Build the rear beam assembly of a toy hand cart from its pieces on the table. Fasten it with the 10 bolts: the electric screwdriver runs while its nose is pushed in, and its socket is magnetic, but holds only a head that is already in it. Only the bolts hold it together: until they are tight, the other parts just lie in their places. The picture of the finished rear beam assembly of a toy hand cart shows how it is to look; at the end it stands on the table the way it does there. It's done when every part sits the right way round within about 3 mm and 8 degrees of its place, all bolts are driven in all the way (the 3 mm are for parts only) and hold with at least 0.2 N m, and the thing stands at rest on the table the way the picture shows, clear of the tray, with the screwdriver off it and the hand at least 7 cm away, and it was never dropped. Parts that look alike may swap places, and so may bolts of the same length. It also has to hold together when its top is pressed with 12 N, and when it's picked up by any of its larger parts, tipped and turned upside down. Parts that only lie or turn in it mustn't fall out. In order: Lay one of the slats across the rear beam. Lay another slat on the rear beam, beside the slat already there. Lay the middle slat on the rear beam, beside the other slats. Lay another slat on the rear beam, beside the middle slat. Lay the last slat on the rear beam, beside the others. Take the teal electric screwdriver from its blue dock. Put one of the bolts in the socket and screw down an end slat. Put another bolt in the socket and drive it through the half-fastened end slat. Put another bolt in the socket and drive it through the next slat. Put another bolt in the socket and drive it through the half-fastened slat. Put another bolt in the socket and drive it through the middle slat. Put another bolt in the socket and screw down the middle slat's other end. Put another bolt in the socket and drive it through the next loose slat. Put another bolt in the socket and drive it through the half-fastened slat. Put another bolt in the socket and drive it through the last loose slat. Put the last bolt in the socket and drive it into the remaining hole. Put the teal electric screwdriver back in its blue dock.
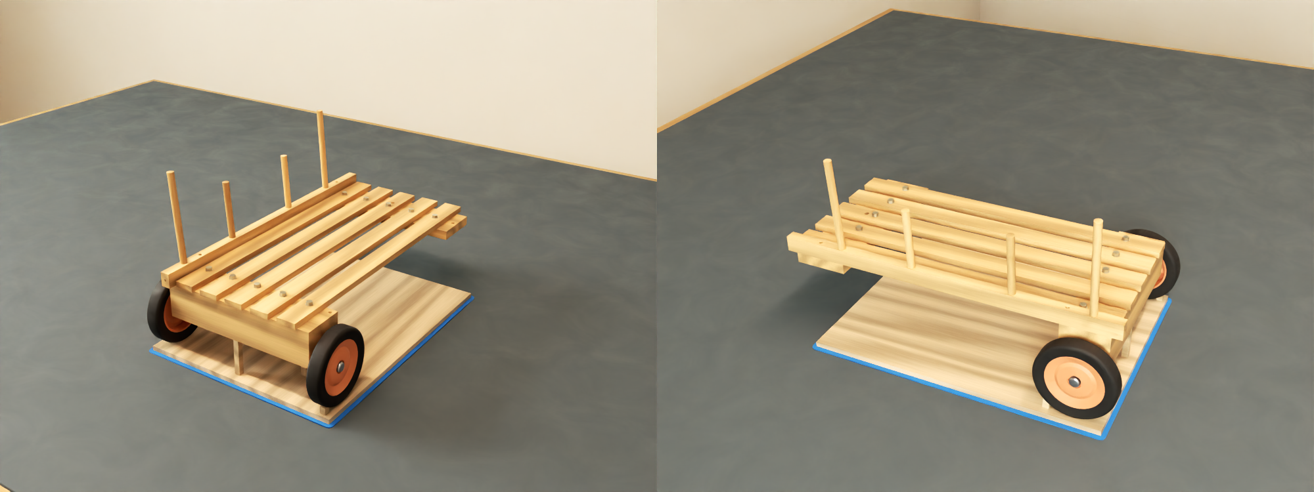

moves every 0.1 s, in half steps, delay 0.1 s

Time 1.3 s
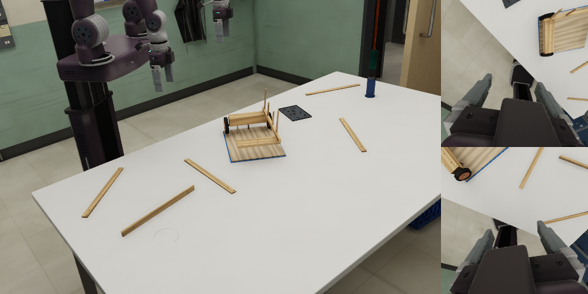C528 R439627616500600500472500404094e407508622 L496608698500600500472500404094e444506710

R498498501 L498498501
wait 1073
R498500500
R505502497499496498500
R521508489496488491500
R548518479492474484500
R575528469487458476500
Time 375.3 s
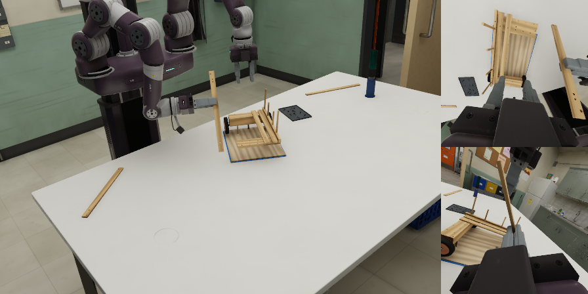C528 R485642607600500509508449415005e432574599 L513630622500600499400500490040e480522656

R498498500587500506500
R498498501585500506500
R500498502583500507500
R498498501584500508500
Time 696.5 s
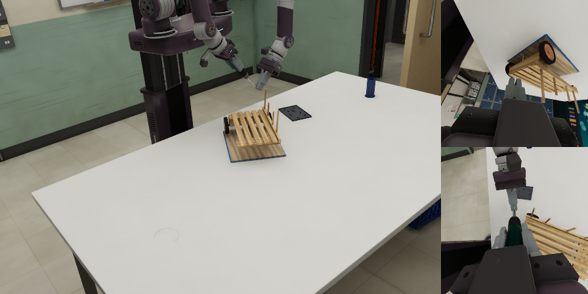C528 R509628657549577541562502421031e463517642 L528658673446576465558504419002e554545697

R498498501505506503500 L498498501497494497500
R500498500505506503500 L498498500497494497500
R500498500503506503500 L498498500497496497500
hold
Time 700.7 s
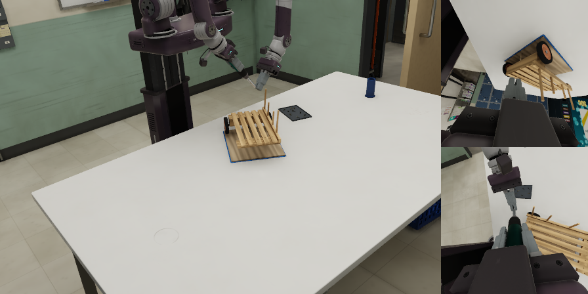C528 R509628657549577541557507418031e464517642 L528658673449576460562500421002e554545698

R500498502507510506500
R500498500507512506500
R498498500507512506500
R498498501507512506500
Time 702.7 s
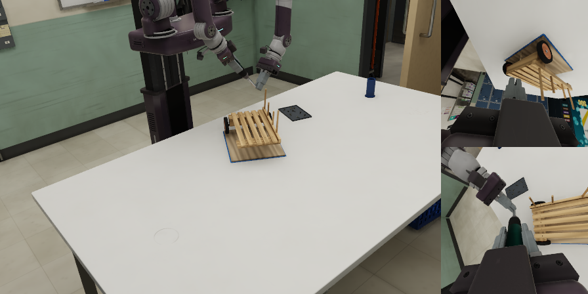C528 R509628657549577541515539409031e467516640 L528658673449576460562500421002e554545698

hold
hold
hold
hold
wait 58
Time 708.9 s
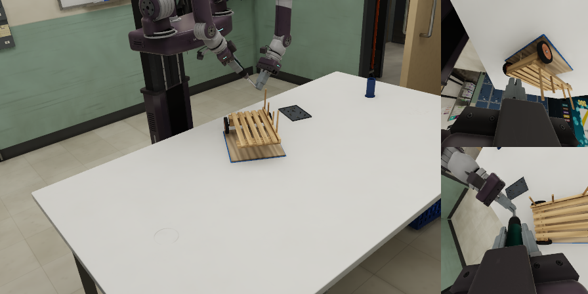C528 R509628657549576541515539409031e468516640 L528658673449576460562500421002e554545699

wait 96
L498500500500500500514
L498500500500500500508
R498496500
L498498501500500500496
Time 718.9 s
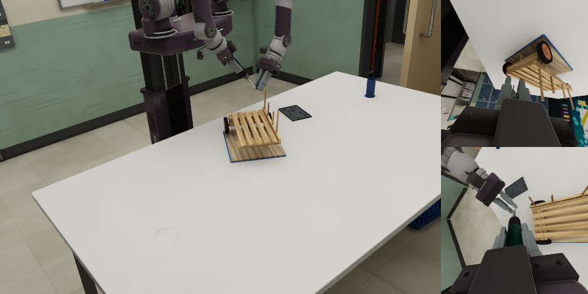C528 R509628657549577541514539409031e468516640 L528658673449576460562500421010e554545698

hold
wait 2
R496494501
R494492499
R491488496500500500500 L498498501500500500503
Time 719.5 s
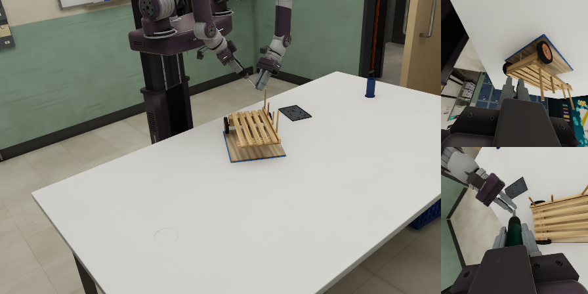C528 R509628657549577541514539409031e467516640 L528658673449576460562500421012e554545698

R487484493499500504500
R486486490494500509500 L504502501497506495496
R486492490489500514500 L510506502494512490500
R488502489482500523500 L519510507490524481500
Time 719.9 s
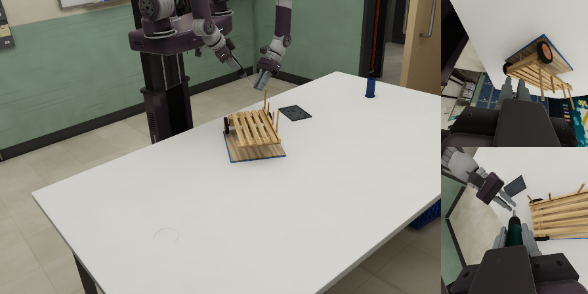C528 R507625655547579539513538408031e466512640 L528658673449576460560499420012e554545699

R490510489477500529500 L529514509486536472500
R490514489474500531500 L537518511484548465500
R491514487472500530500 L542524512481556460500
R489516487472500532500 L547524511481560460503
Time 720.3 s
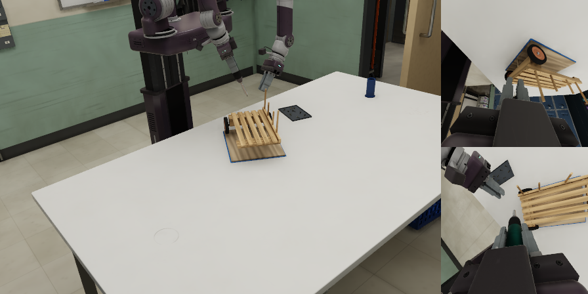C528 R505628653529592525507524403031e470508645 L534661675454582465537482409011e554545699

R489516487474500533500 L547524511485560461500
R492516490477500529500 L545522511486560464496
R494518492482500523500 L540524512488560466500
R493518496489500514500 L540526514489562469500
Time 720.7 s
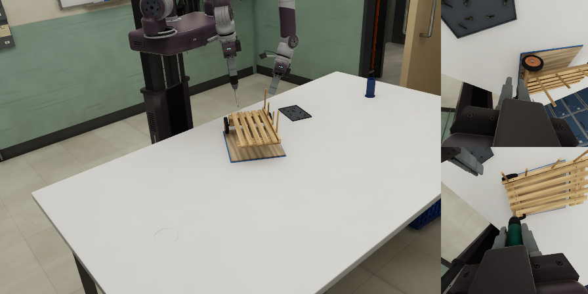C528 R503631650507600506503506400031e486506648 L544667677464589472488466407010e553547699

R494514499494500507500 L544526515491564467500
R496508499 L542526514493566468500
R494506499 L542528512495568470500
L543528510497568470500
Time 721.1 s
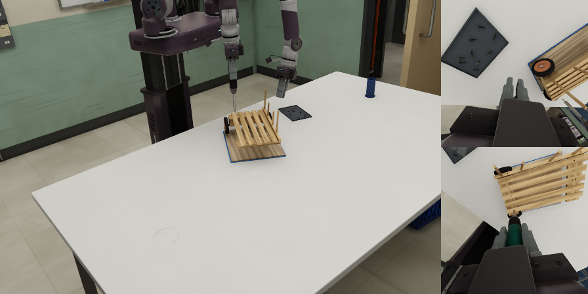C528 R503635649500600500503500400031e493508650 L554672680474595480440468427010e553551699

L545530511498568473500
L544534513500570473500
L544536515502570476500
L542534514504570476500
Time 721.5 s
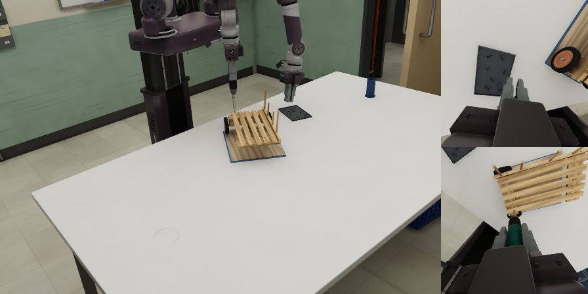C528 R502635649500600500503500400031e493509650 L564679682485598489407482467010e554556699

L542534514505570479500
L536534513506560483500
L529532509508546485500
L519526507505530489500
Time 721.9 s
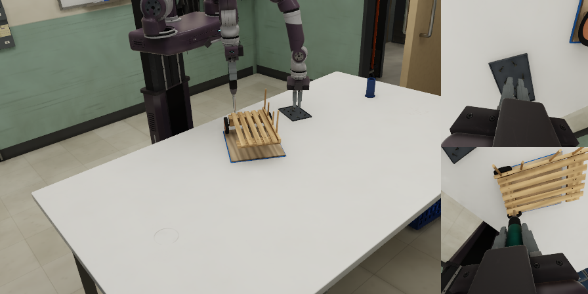C528 R503635649500600500503500400031e493509650 L573687685495600497401496516010e555564698

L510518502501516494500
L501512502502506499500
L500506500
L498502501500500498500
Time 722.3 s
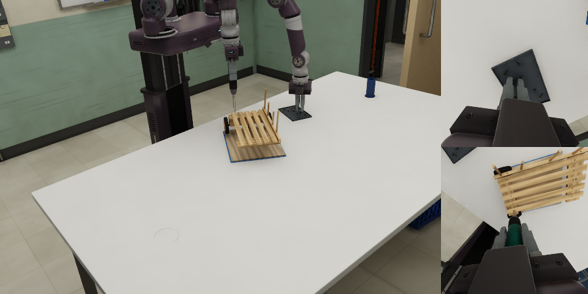C528 R503635649500600500503500400031e493509650 L576692685500600499405500531010e556569697

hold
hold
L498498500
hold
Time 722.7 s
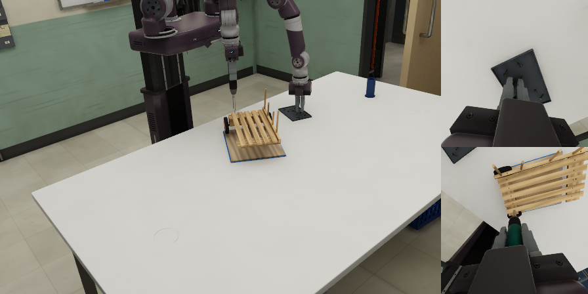C528 R503635649500600500503500400031e493509650 L576692685500600500405500531010e555569697

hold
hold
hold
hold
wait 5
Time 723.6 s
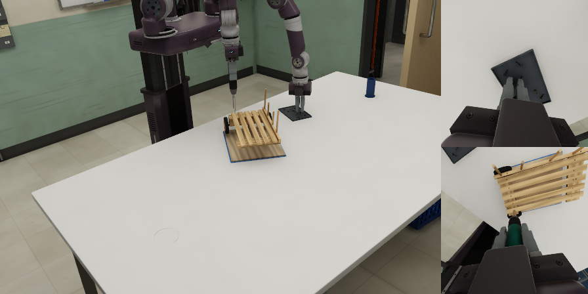C528 R503635649500600500503500400031e493509650 L576692685500600500405500531010e555569697

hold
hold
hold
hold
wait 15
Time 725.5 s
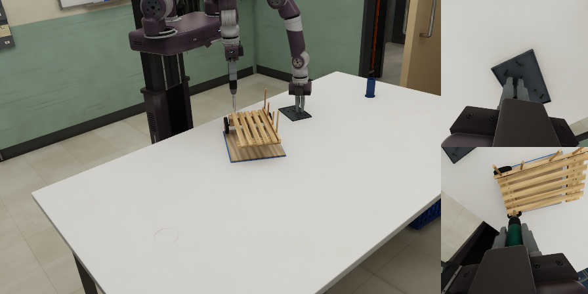C528 R503635649500600500503500400031e493509650 L576692685500600500405500531010e555569697

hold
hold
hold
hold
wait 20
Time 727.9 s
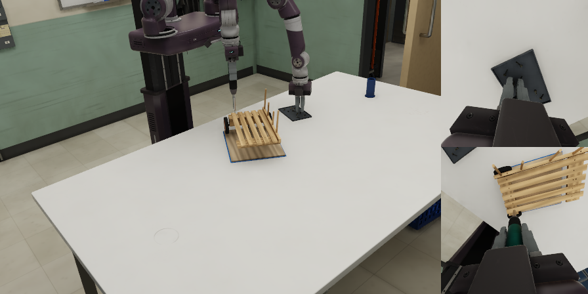C528 R503635649500600500503500400031e493509650 L576692685500600500405500531010e555569697

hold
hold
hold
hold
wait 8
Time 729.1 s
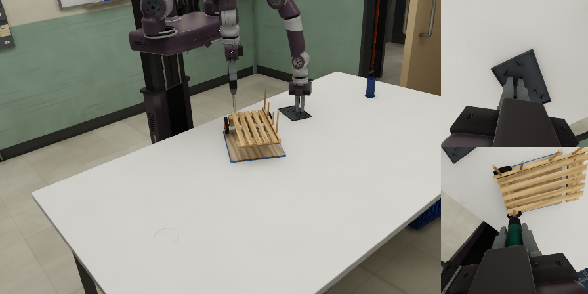C528 R503635649500600500503500400031e493509650 L576692685500600500405500531010e555569697

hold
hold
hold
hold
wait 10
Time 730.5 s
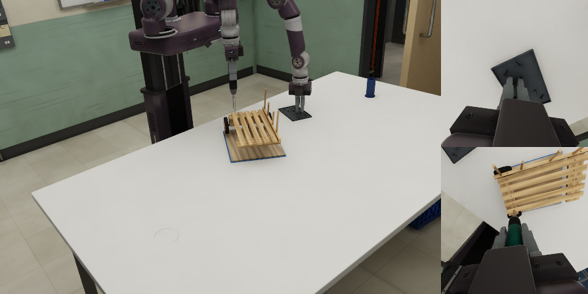C528 R503635649500600500503500400031e493509650 L576692685500600500405500531010e555569697

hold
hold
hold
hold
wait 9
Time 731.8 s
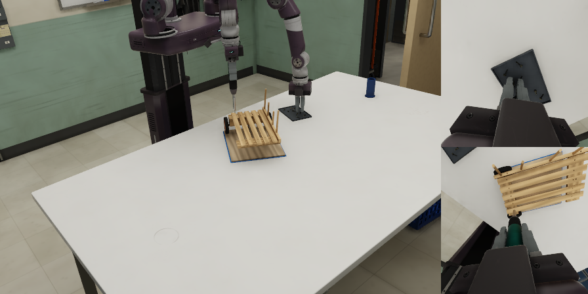C528 R503635649500600500503500400031e493509650 L576692685500600500405500531010e555569697

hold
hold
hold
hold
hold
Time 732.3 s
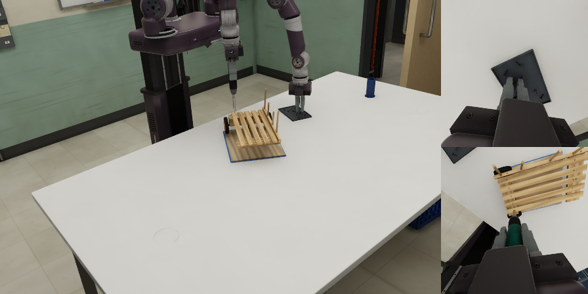C528 R503635649500600500503500400031e493509650 L576692685500600500405500531010e555569697

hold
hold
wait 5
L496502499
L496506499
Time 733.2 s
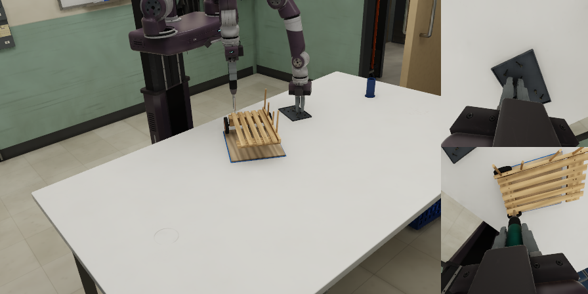C528 R503635649500600500503500400031e493509650 L576692685500600500405500531010e555569697

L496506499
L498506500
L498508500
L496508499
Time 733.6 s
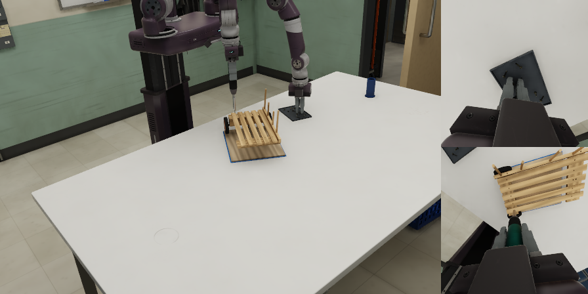C528 R503635649500600500503500400031e493509650 L576694685500600500405500531010e555571697

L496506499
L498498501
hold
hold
